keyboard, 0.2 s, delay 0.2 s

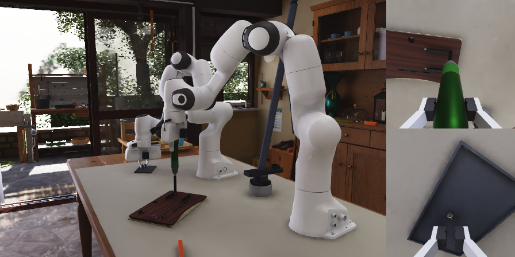R -284 458 1818, -1 100 0, 91 1 42, 9. L -82 269 1370, -2 100 1, 33 0 95, 33. Camera 487, 0 14 99, 100 1 0

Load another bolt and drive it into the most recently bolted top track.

L> d1 f1 x33
